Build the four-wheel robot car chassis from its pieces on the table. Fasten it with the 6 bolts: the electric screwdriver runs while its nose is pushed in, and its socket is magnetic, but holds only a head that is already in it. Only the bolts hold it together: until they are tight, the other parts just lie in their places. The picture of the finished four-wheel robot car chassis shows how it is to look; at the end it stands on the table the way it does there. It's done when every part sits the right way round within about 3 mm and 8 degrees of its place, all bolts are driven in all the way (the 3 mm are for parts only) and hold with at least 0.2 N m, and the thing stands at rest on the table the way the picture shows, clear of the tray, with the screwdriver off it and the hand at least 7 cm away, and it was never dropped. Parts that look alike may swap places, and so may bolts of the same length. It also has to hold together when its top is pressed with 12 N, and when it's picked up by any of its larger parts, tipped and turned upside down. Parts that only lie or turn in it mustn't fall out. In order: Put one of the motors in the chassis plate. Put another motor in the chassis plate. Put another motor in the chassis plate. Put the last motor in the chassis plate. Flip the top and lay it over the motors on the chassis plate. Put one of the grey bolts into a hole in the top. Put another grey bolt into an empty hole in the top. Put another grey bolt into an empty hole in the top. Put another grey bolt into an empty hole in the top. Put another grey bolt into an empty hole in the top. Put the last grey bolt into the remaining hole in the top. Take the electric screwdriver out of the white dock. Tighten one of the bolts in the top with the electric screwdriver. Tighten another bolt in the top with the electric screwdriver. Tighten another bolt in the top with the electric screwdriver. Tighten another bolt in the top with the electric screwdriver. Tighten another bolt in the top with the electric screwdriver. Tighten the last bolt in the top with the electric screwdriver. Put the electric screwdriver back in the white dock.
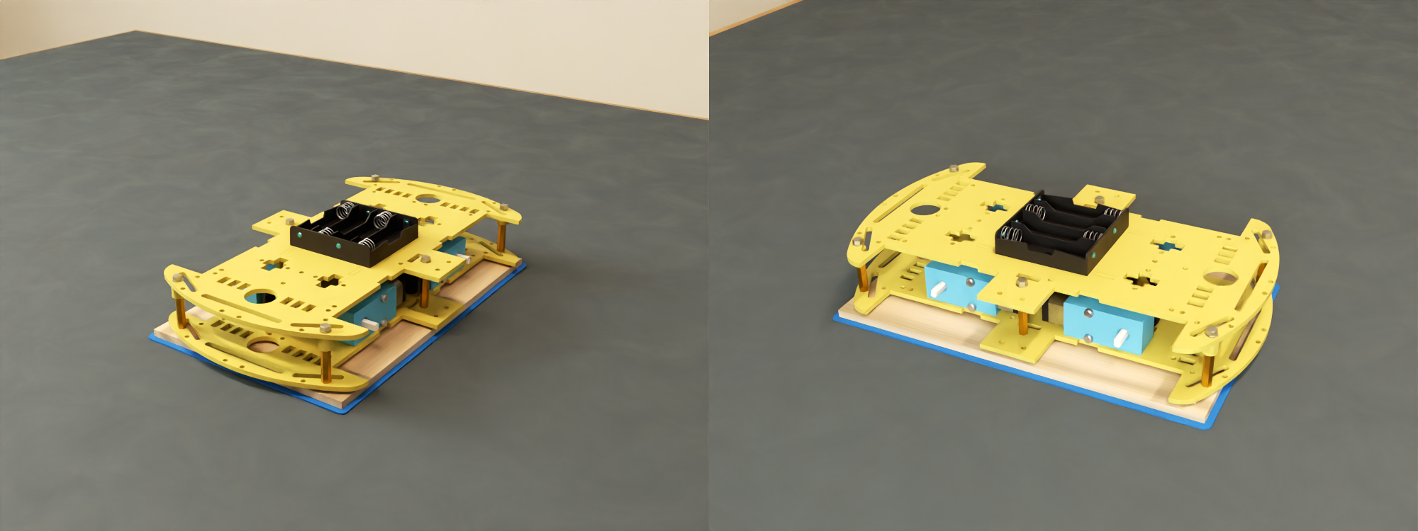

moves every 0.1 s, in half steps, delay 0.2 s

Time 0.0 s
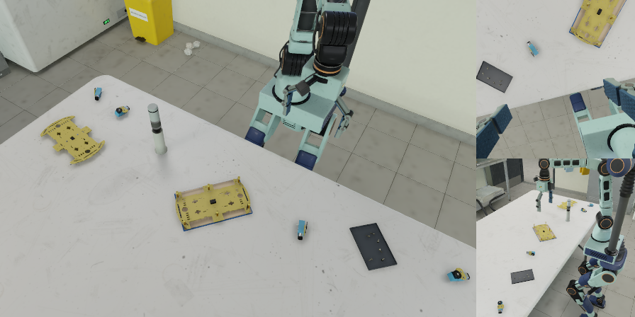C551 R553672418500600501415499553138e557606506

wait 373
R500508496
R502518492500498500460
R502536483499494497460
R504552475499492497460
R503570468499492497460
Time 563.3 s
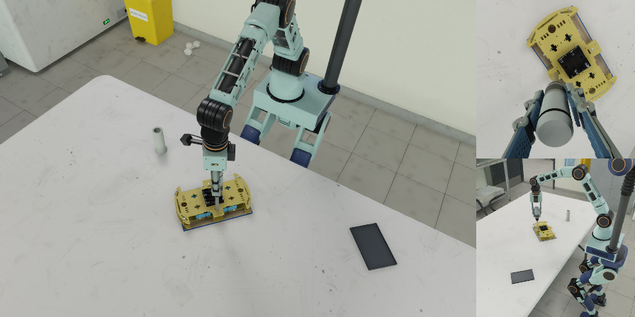C551 R490720402501600501504499600034e527623476

hold
R502510501
hold
hold
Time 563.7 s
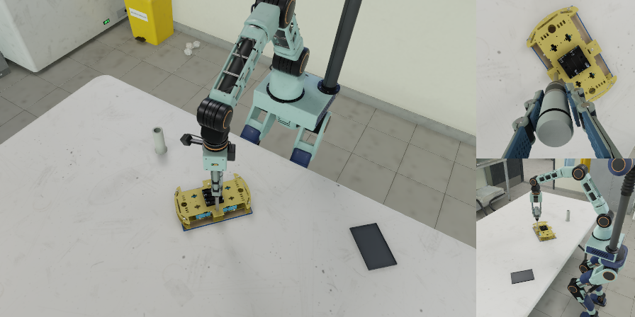C551 R490720402501600501504499600034e527623476

hold
hold
R500510500
hold
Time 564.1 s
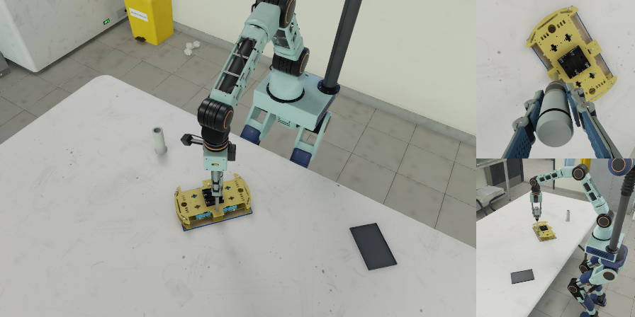C551 R490720402500600501504499600034e527623476

hold
hold
hold
hold
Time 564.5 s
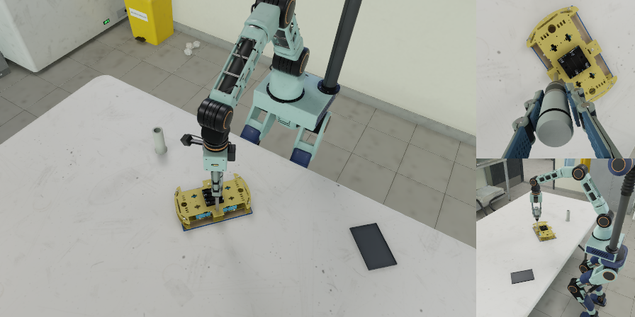C551 R490720402501600501504499600034e527623476

hold
R500510500
hold
hold
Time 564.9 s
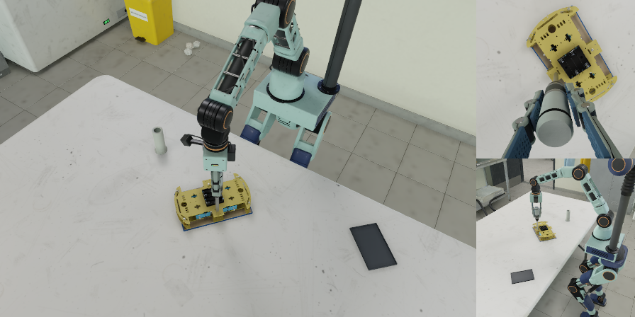C551 R490720402501600501504499600034e527623476

hold
hold
hold
R500510500
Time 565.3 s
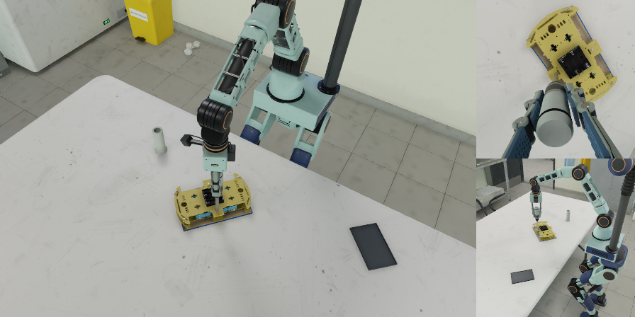C551 R490720402501600501504499600034e527623476

hold
hold
hold
hold
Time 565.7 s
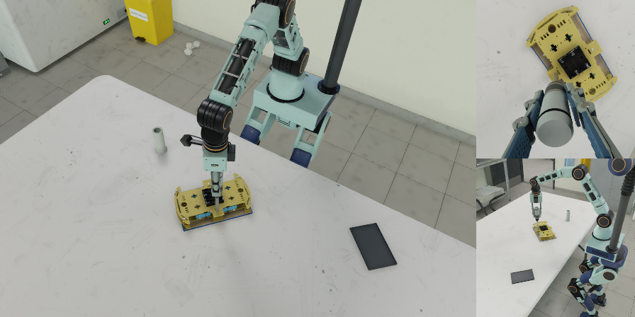C551 R490720402501600501504499600034e527623476

R500510500
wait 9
R502508501
R502504501
R500496500
R500490500
R496484500
